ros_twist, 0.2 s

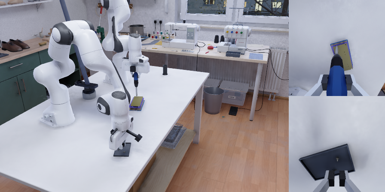R 567 -499 805, -1 0 -100, 5 -100 0, 8. L 359 79 951, 0 -1 -100, 100 0 0, 28. Camera 1158 -1452 1587, -40 82 -42, 90 42 -2

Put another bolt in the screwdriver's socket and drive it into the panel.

right_twist: {linear: {x: 0.000, y: 0.000, z: 0.000}, angular: {x: 0.00, y: 0.00, z: 0.00}}
right_gripper: {position: 0.009}
left_twist: {linear: {x: 0.000, y: 0.000, z: 0.000}, angular: {x: 0.00, y: 0.00, z: 0.00}}
left_gripper: {position: 0.000}
